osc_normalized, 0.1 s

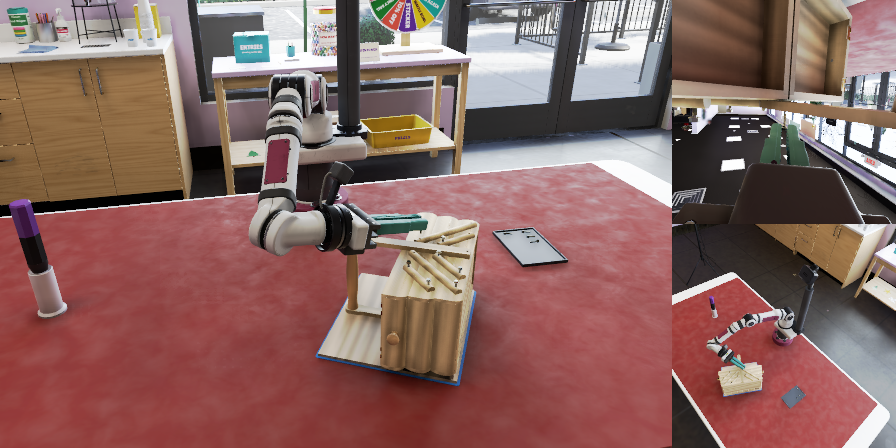R 460 104 183, -31 93 -20, -95 -31 3, 6. Camera 1202 -152 570, -88 15 -45, 18 98 -2

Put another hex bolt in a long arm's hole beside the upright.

[0.000, 0.001, -0.009, 0.000, 0.000, 0.000, 1.00]
